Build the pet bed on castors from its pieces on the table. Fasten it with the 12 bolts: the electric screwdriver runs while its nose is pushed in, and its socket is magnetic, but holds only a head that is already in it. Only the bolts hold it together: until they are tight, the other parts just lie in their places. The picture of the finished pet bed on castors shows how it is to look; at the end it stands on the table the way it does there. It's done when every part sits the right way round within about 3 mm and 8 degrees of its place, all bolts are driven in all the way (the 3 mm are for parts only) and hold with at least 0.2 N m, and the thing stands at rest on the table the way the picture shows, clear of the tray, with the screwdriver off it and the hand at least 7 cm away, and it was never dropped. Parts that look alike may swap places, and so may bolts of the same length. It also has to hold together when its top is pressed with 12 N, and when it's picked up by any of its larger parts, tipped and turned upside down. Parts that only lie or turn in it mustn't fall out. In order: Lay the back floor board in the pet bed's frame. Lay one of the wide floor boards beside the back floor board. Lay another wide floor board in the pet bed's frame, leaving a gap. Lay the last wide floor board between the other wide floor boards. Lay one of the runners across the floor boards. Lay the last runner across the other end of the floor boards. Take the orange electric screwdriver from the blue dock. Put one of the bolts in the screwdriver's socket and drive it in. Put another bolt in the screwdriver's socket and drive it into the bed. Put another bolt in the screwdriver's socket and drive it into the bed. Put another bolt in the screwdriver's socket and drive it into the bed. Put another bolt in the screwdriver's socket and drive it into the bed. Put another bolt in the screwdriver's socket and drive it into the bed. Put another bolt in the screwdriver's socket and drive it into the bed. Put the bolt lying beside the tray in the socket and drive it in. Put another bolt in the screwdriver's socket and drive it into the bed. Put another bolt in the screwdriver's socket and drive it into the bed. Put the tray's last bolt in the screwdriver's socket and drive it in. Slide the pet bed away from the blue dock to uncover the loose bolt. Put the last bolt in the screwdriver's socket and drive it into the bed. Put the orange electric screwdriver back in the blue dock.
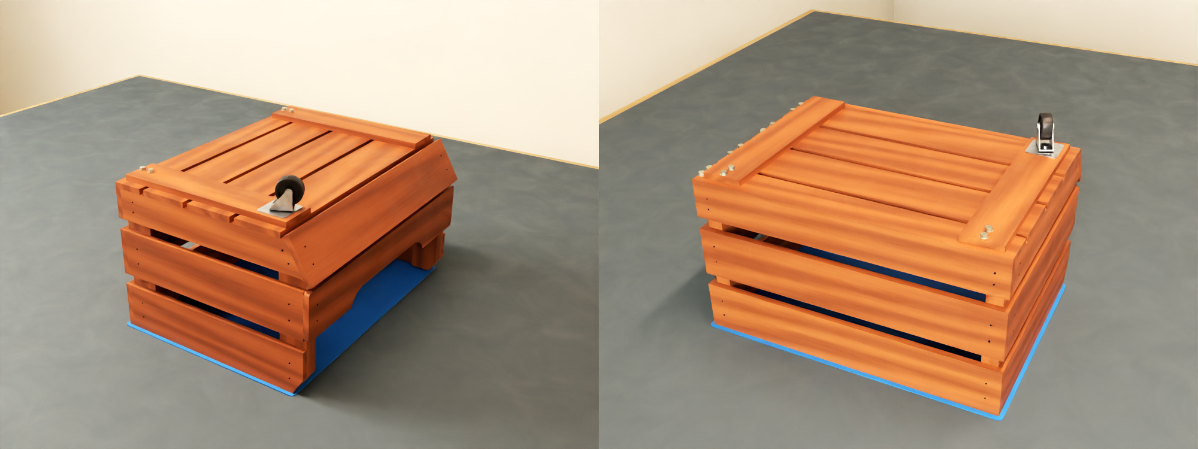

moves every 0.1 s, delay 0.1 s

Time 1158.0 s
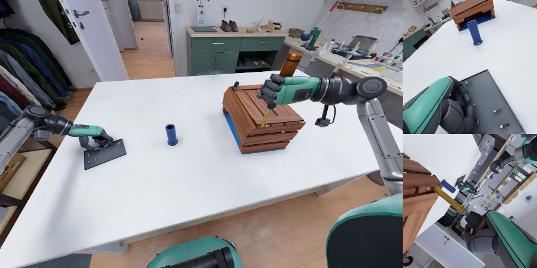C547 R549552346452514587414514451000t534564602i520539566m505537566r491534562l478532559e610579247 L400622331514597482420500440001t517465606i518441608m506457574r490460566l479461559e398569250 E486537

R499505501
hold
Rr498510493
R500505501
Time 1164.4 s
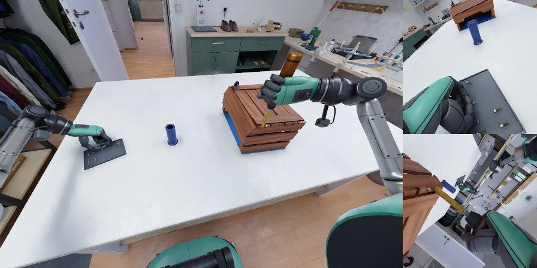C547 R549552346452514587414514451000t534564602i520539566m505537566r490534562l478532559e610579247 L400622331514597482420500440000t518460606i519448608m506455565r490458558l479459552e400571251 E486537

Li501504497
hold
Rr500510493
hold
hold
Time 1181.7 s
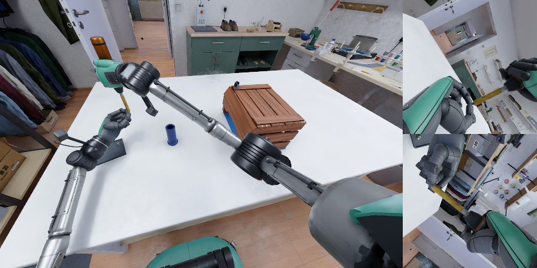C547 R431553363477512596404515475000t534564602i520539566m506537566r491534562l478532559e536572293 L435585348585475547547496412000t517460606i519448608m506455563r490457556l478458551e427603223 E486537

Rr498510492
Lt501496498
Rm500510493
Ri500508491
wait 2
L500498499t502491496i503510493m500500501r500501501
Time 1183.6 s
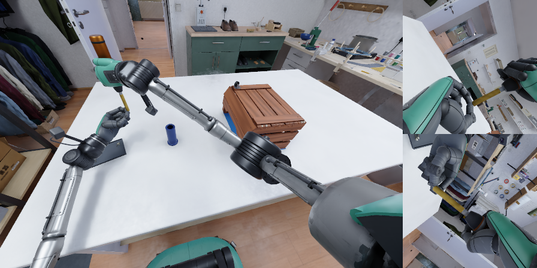C547 R431552363476514596404514474000t534564602i520539566m505538566r490534562l478532559e536571293 L435583348585477547547496412000t517460607i519448608m506455563r490457556l478458551e425602222 E486537

hold
Ri501508491
Rm500510493
Rr499510492l500510488
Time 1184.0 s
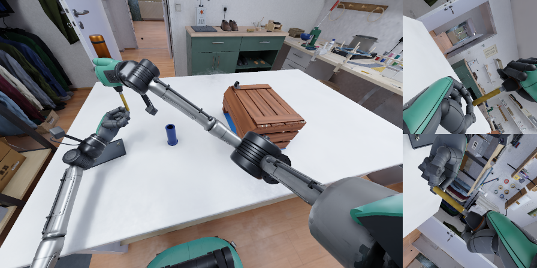C547 R431552363476514596404515474000t534564602i520539566m505538566r490534562l478532559e536571293 L436583348585477547547496412000t517460607i519448608m506455563r490457556l478458551e425602222 E486537

hold
hold
hold
L501499500
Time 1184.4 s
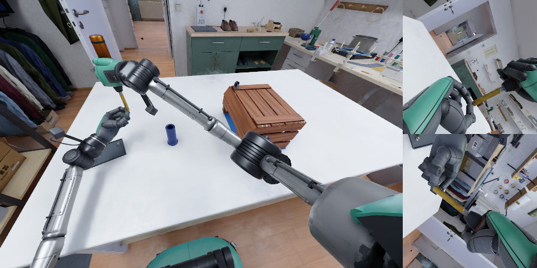C547 R431552363476514596404515474000t534564602i520539566m505538566r491534562l478532559e536571293 L436583348585477547547496412000t517460607i519448608m506455562r490457556l478458551e425602222 E486537

L500502500
L500504500500500499500t502489494i503511492
L500504501t500498499i500502499
L500504501501500499500t500501500i500499500
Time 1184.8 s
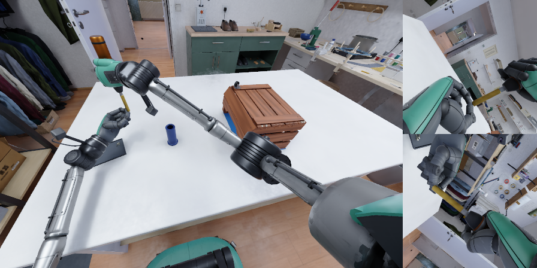C547 R431553363477513596404515475000t534564602i520539566m505538566r491534562l478532559e536572293 L435584348585476547547496412000t517460607i519448608m506455562r490457556l478458551e426603222 E486537

L500504501t500502500i500498500
L501504500t500503500i500497500
L500503500499499502500t500503500i500497500
L500504499498499503500t500503500i499495500m500501503r500502502l501501502
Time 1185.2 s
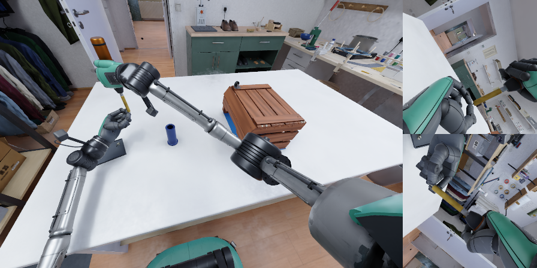C547 R431553363477512596404515475000t534564602i520539566m505538566r491534562l478532559e536572293 L435586348585476547547496412000t517463607i519445608m506455562r490457556l478458551e427603223 E486537

L500506499499500503500m500501507r500503504l500501503
L500507500500501503500m500501509r500502507l501502506
L500506500501500503500m500500503l500501503
L500505500501500503500m500500502r500500504l501502503
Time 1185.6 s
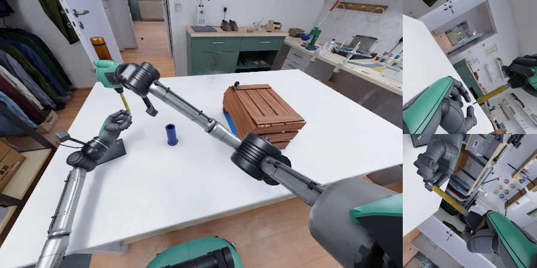C547 R431553363477512596404515475000t534564602i520539566m505538566r491534562l478532559e536572293 L435589348586480547548498412001t517464607i518441608m506457570r490460562l478460556e427603223 E486537

Lm500500502r500500502l501501503
Lm500500502r500500502
Rl500510489 Lm500500502r500500502
Lm500500502l500500501
Rm500509492
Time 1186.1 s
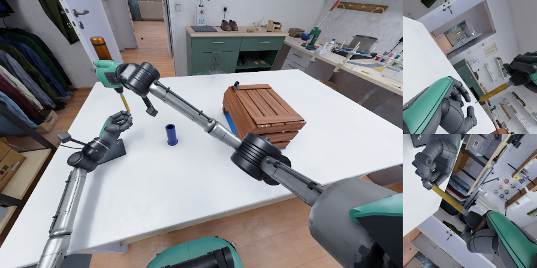C547 R431553363477512596404515475000t534564602i520539566m505538566r491534562l478532559e536572293 L435590348586481547547499412001t517465607i518441608m506457572r490460565l479461559e427603223 E486537

Lm500499502
hold
hold
Rl499509488
Rr499510493
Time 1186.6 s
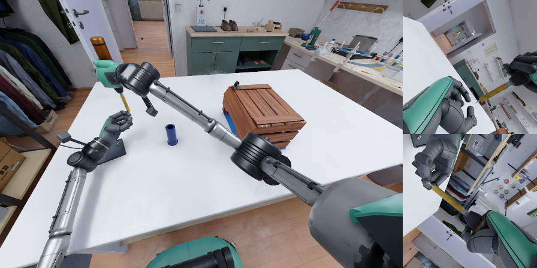C547 R431553363477512596404515475000t534564602i520539566m506538566r491534562l478532559e536572293 L435590348586481547547499412001t517465607i518441608m507456574r490460566l479461559e427603223 E486537

Rm500510493
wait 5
Ri501507490
hold
hold
hold
Rr499510492
Rm499510493
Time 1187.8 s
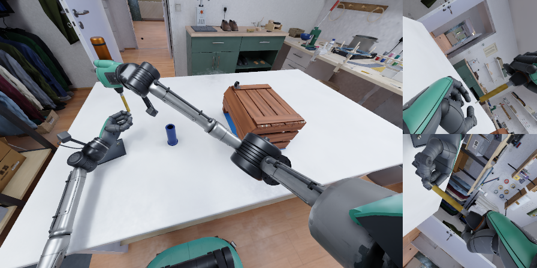C547 R431553363477512596404515475000t534564602i520539566m506537566r491534562l478532559e536572293 L435590348586481547547499412001t517465607i518441608m507456574r490460566l479461559e427603223 E486537

hold
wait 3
Ri500508491l500510488
hold
hold
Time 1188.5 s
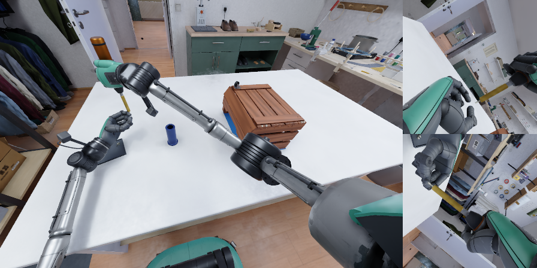C547 R431553363477512596404515475000t534564602i520539566m505538566r491534562l478532559e536572293 L435590348586481547547499412001t517465607i518441608m507456574r490460566l479461559e427603223 E486537

hold
hold
hold
hold
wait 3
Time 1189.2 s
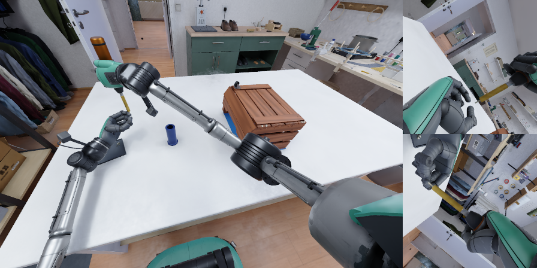C547 R431553363477512596404515475000t534564602i520539566m505538566r491534562l478532559e536572293 L435590348586481547547499412001t517465607i518441608m507456574r490460566l479461559e427603223 E486537

Rl499509488
hold
Rm500510492
hold
Rl500509488
hold
hold
hold
Rm500510493
hold
hold
hold
hold
hold
Rr498510493
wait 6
Rr499510492
R500498499i501507491
R500495499 L501501499500500501500
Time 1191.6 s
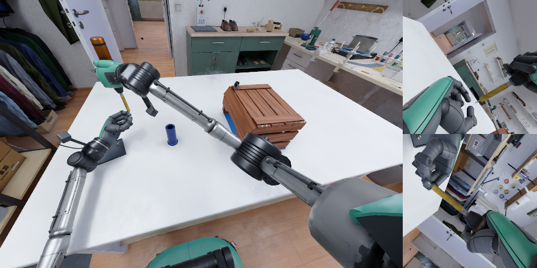C547 R431553363477512596404515475000t534564602i520539566m506538566r490534562l478532559e536572293 L435590348586481547547499412001t517465607i518441608m507456574r490460566l479461559e427603223 E486537

R504490499 L505502499501500503500
R512484498499499500500 L513501497503502508500
R522479497e524488513 L524497495505504514500e496500497
R533474496499498500500m499510493 L535492493507505520500
